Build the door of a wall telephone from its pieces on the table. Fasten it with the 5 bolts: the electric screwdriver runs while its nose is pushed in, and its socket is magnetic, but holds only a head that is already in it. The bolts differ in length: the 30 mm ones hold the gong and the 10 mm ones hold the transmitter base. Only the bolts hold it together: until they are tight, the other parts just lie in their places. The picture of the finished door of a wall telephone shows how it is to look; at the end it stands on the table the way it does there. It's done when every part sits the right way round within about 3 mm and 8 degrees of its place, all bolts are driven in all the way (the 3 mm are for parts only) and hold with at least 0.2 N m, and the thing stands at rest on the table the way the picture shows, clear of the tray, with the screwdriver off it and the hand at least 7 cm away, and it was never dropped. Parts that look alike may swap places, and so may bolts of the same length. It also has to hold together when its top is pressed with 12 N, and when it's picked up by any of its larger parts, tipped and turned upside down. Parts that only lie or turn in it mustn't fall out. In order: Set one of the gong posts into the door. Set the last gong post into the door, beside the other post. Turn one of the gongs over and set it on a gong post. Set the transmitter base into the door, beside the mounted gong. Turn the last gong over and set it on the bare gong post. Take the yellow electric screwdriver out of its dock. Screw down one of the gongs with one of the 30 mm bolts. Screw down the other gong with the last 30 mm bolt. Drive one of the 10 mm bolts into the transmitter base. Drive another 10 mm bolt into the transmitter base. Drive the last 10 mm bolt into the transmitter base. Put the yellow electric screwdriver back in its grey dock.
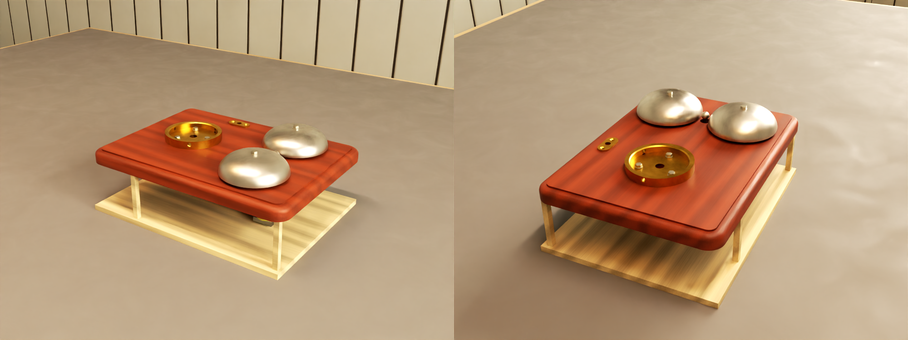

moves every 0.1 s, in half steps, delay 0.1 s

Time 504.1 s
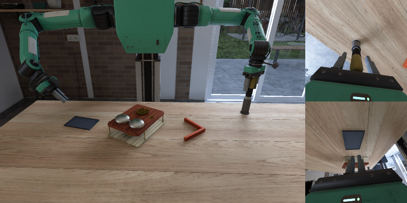C526 R391604469565576496505500600010e328517547 L630599492500600501413500451060e648514577

Re501496496 L500460500
L500440500e496506513
Re501498496 L498428501
L496424505e493512515
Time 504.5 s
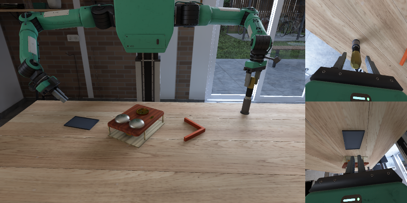C526 R391604469565576496505500600010e328518547 L630591491500600501413500451060e648514579

L499430502
L501450502
L501466502
L501484502
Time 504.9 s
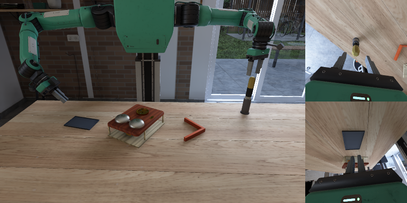C526 R391604469565576496505500600010e328517547 L629577491500600501413500451060e647515582

hold
hold
hold
hold
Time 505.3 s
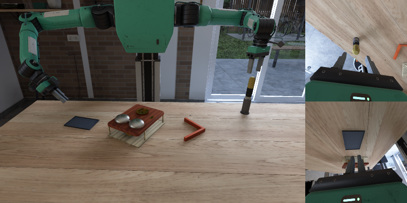C526 R391604469565576496505500600010e328517547 L630575491500600501413500451060e647515582

hold
hold
hold
hold
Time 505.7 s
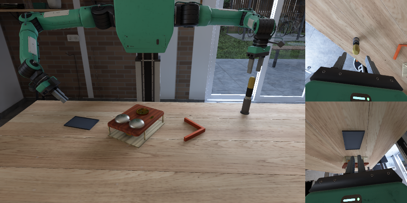C526 R391604469565576496505500600010e328517547 L630575491500600501413500451060e647515582

hold
hold
hold
hold
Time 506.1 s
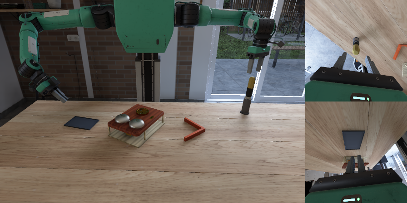C526 R391604469565576496505500600010e328517547 L630575491500600501413500451060e647515582

done
